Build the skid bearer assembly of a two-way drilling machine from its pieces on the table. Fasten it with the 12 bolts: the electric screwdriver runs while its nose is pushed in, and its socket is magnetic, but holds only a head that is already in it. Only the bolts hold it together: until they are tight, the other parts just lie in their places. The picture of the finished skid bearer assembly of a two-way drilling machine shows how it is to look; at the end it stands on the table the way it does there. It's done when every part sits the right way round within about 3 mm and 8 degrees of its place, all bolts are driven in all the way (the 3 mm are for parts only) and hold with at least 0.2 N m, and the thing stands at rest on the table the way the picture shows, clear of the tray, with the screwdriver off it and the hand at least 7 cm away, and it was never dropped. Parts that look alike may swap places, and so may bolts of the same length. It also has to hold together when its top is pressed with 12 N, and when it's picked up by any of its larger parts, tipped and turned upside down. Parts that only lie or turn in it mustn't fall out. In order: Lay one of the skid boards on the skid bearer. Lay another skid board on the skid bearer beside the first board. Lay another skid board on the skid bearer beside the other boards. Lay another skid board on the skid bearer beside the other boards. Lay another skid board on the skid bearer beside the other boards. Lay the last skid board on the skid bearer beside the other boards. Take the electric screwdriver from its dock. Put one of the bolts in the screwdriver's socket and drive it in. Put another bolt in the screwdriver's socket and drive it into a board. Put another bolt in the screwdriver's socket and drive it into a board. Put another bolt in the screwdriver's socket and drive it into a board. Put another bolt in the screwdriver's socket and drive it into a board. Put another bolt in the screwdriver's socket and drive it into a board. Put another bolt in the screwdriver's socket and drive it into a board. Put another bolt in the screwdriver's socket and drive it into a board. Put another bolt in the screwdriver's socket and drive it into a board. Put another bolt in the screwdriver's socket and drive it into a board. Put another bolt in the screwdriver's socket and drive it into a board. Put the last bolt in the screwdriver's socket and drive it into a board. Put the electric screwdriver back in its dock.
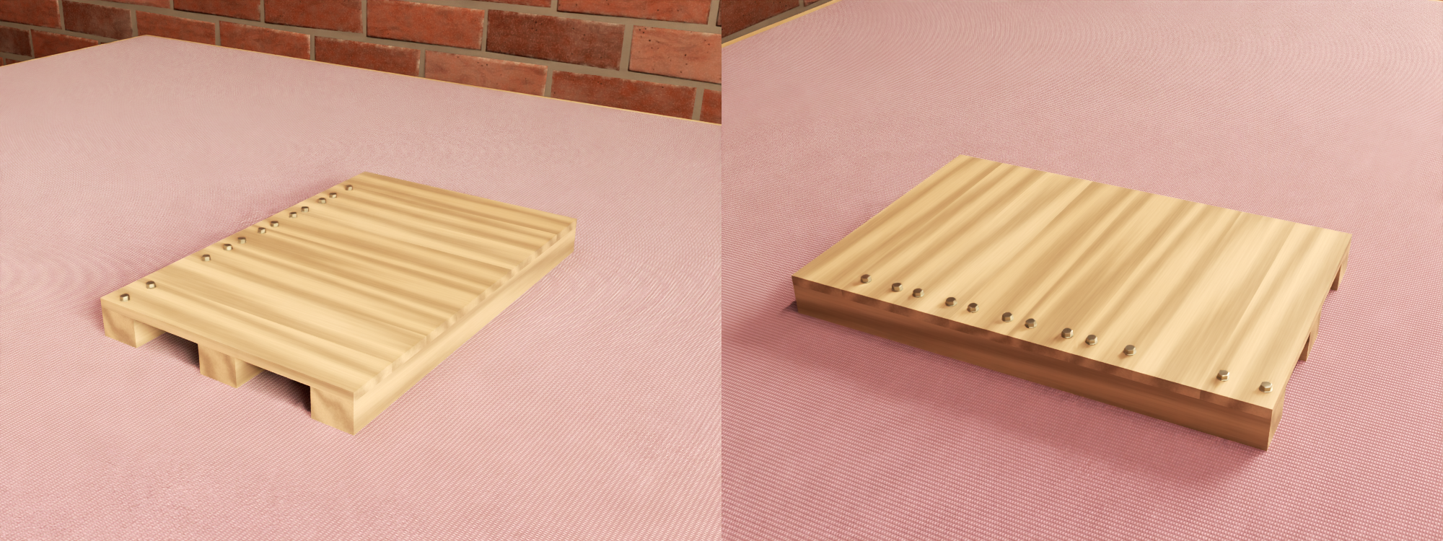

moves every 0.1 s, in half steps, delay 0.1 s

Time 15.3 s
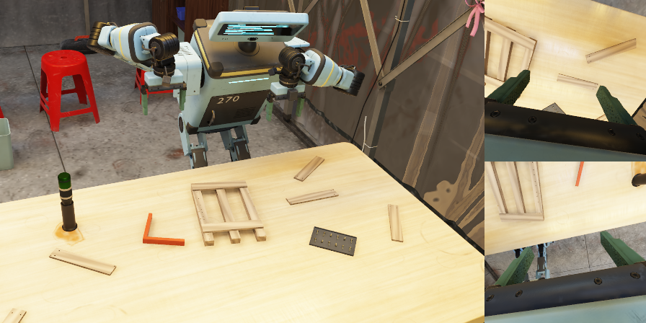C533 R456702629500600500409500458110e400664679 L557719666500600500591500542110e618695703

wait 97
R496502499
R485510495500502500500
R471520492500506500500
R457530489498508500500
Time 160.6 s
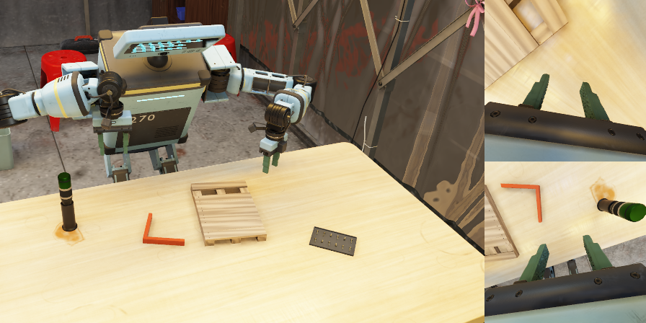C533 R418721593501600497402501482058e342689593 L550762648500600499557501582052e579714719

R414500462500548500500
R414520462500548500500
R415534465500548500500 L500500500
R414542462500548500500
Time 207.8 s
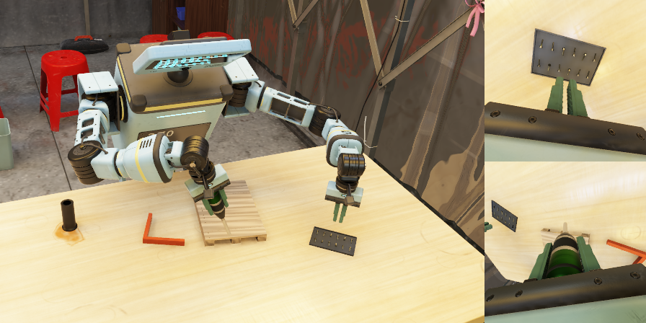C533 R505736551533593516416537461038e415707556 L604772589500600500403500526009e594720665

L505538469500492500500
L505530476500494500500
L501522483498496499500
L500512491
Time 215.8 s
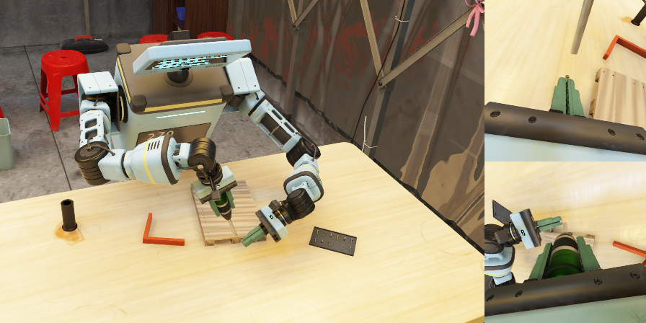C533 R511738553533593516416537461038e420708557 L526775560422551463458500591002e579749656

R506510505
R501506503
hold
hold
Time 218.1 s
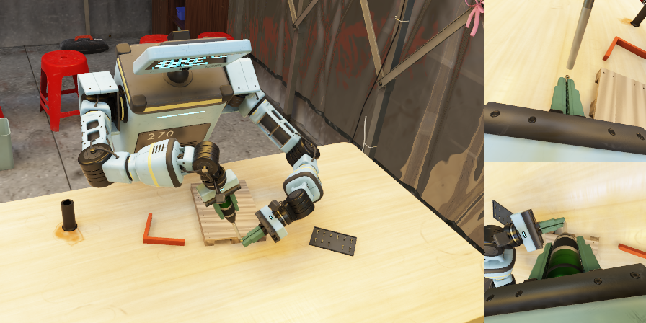C533 R514742554534593516416538461038e421711558 L526775559422550463458500591002e578750656

R504506502 L500498500
R503504503
R501502503
R501502503
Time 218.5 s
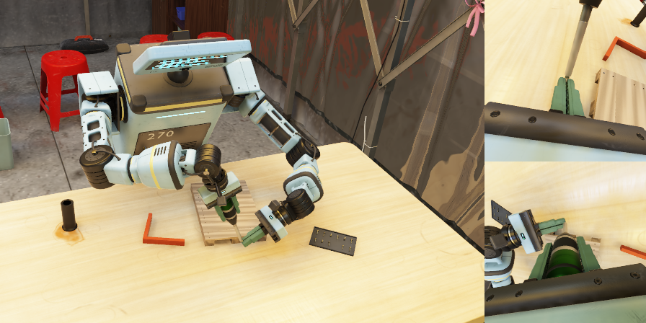C533 R515744555534593516416538461038e422712558 L526775559422550463458500591002e578750656

R499502502
R502500501
hold
R503500499
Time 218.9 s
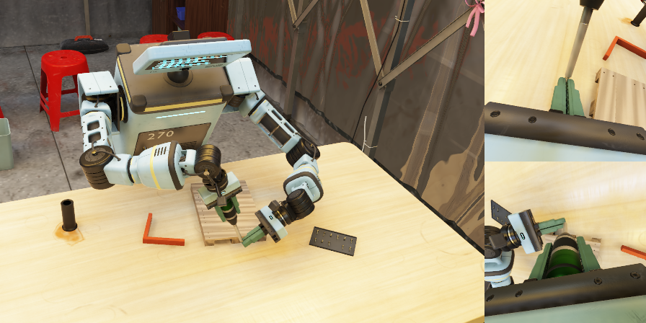C533 R515744555534593515416538461038e422712558 L526775559422551463458500591002e578750656

R500502496
R497502497
R496500500496494498500
R498502504484462492500
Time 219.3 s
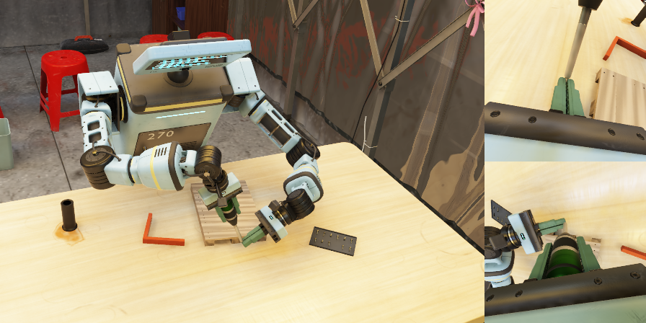C533 R515744554535592516417538460038e421712558 L526775559422551463458500591002e578750656

R501502503472426489500e502498501
R504502502466408487500
R502502501465406486500
R502502501466406484500e502500501
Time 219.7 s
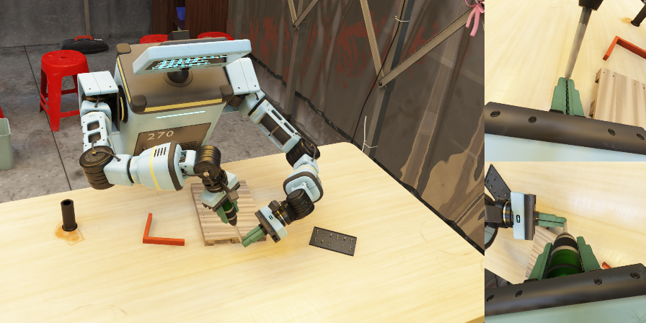C533 R515744554534593516455531416038e422712558 L526775559422551463458500591002e578750656

R500502500467412485500
R500502500480446491500
R501502503493480497500
R501502503
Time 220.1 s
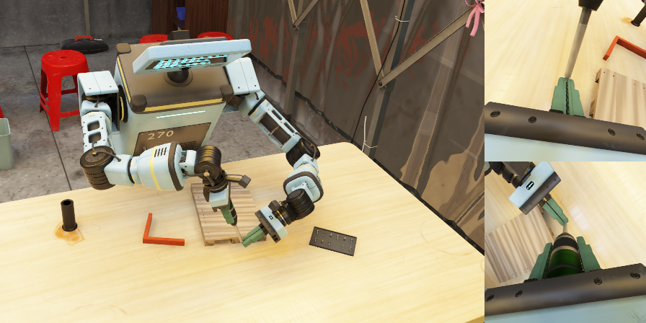C533 R515745554534593516504515401038e422713558 L526775559422551463458500591002e578749656

hold
hold
hold
R500500500
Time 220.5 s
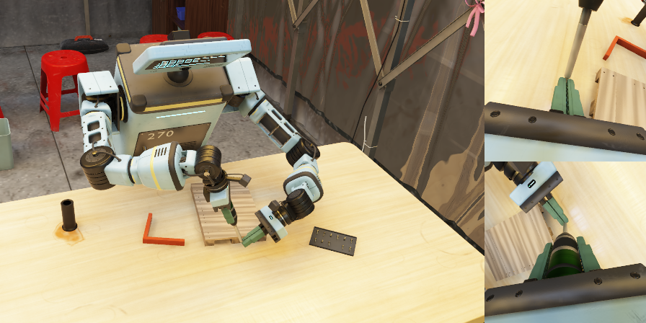C533 R515745555534593515505515401038e422713558 L526775559422551463458500591002e578749656

R498494499
R496490498
hold
R498494499
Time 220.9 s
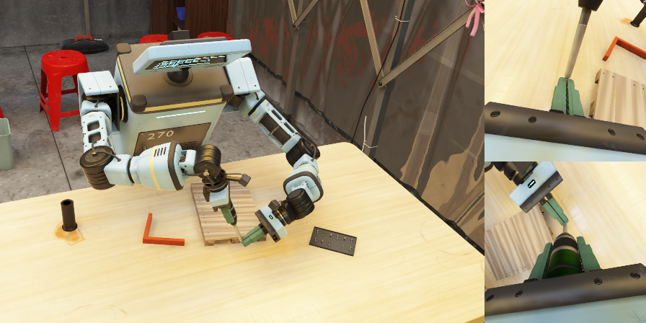C533 R514744554534593516505515401038e422712558 L525774559422550463458500591002e578749656

hold
hold
hold
R502500501
R504504502
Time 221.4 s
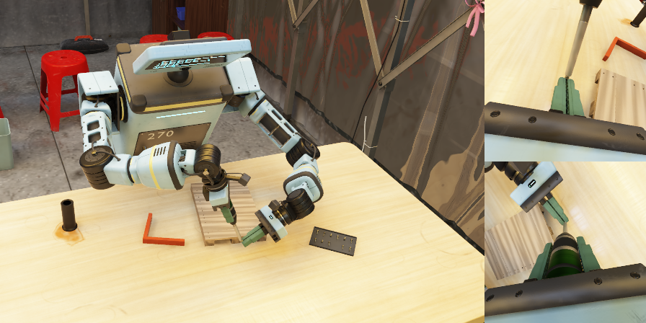C533 R514744554534593516505515401038e422712558 L526774559422550463458500591002e578749656

R502506505
hold
R501500503
R504500502
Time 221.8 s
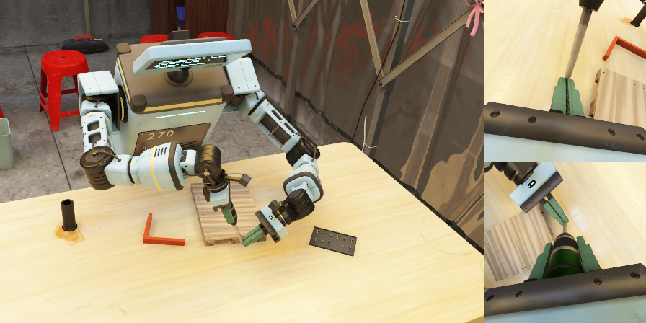C533 R515744555535593515505515401038e422713558 L526775559422550463458500591002e578749656

R504500500 L500498500
R502500496
R497502497
R496502500500504500500
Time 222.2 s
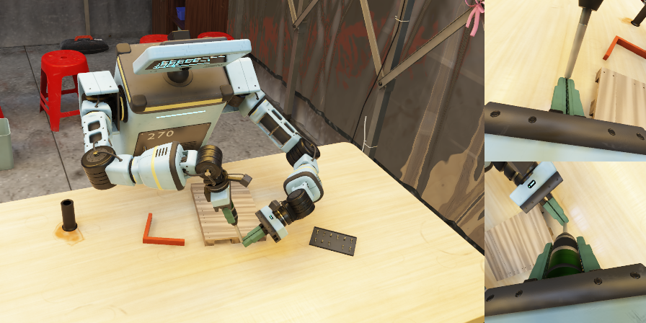C533 R515744554534593516505515401038e423712558 L526775559422551463458500591002e578749656

R497502503511532505500
R501502503525570512500e500496500
R504502502532590517500
R504500502534592518500
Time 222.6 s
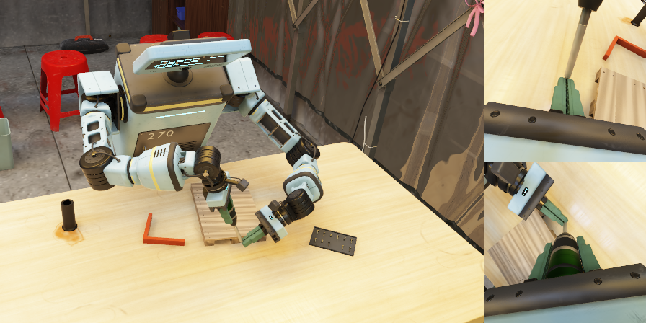C533 R515745554535592515470527408038e422712558 L526775559422551463458500591002e578749656

R502502501534594516500e503498499
R500500500535592514500
R500500500524564509500
hold
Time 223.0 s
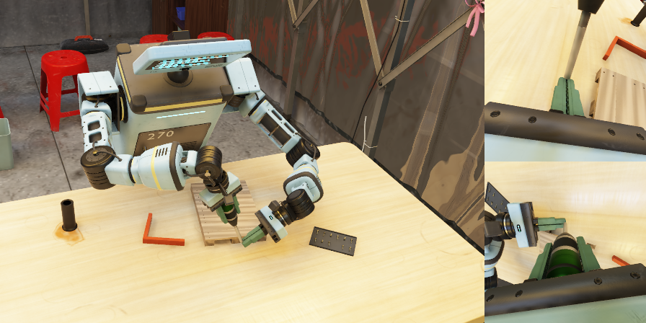C533 R515745555534593516419538456038e422712558 L526775559422551463458500591002e578750656

R502500501502504501500
hold
hold
hold
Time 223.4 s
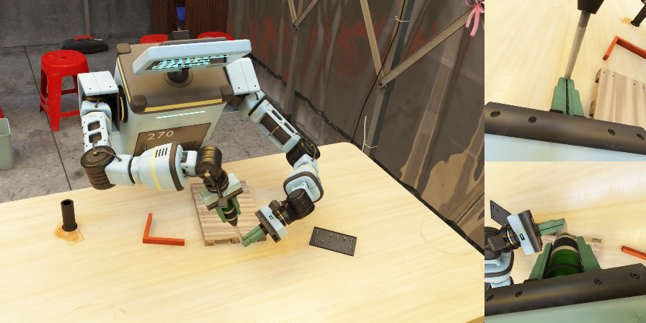C533 R515745555534593516416538461038e422712558 L526775559422551463458500591002e579750656

R500498500
R498494499
R496490500
hold
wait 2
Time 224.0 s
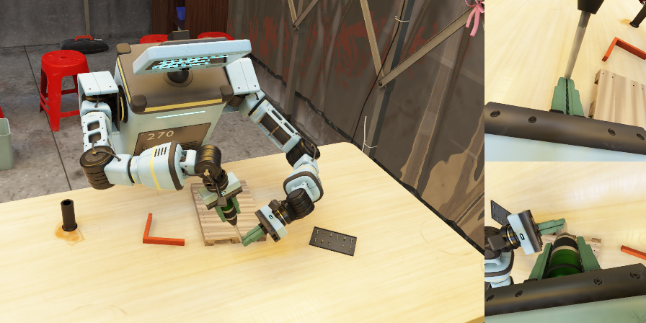C533 R515744555534593515416538461038e422712558 L525774559422550463458500591002e578750656

hold
hold
hold
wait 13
L500504500501500498515
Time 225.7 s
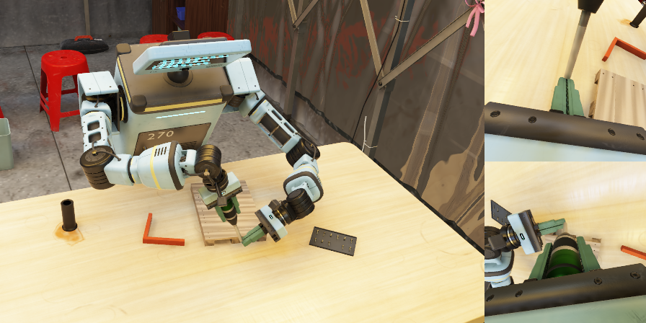C533 R515744555534593515416538461038e422712558 L525774559421550463458500591002e578750656

hold
L500502500
hold
hold
